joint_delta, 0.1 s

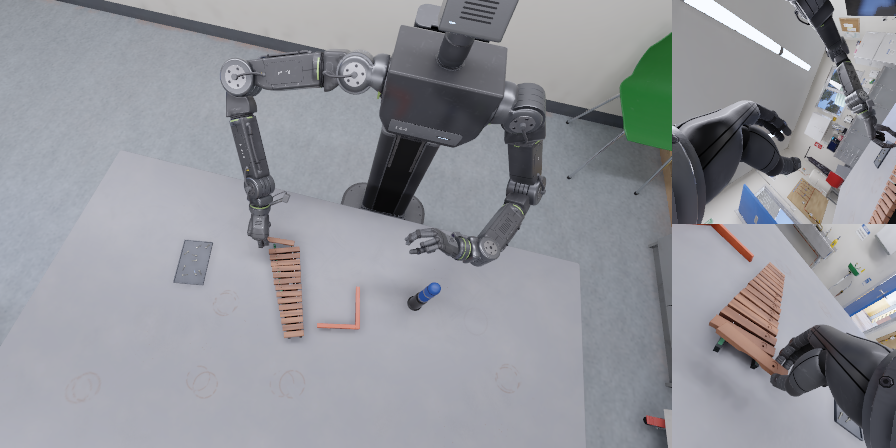R joints 34 81 -78 104 30 -21 53, 419 -393 53, -1 0 -100, 99 15 0, 12, tips 13 27 104, 19 52 105, 5 52 105, -8 36 47, -18 36 43. L joints 1 32 -20 113 130 -48 -112, 408 39 261, 42 -84 -34, 23 47 -86, 32, tips 12 -17 105, 20 -61 106, 5 -62 106, -8 -34 56, -18 -33 50. Torso joints 780. Base. Camera 780 -123 1137, -40 -5 -92, -24 97 5

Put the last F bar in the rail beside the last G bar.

R472499510484452549535488t501511497i500494498m500496498r500500499l500500500 L500500500500500500500499t500500500i500500500m500500500r500500500l500500500 B500500500
